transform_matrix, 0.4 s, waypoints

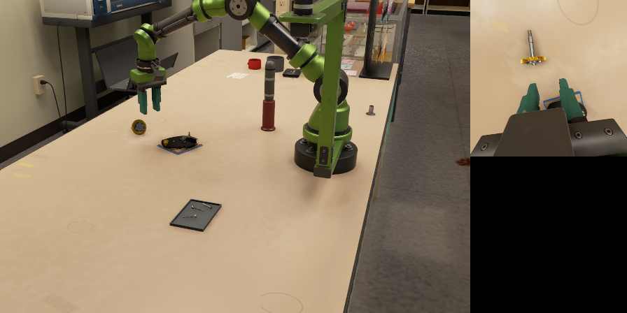R 541 -5 92, 6 -6 -100, -52 -85 2, 34. Camera -180 1260 576, 30 -86 -41, -94 -33 0
matrix: 0.850 -0.523 0.056 0.541 -0.521 -0.852 -0.056 -0.005 0.077 0.018 -0.997 0.092; gripper: 0.034

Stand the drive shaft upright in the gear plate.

matrix: 0.818 -0.560 0.129 0.607 -0.553 -0.828 -0.086 -0.021 0.155 -0.001 -0.988 0.070
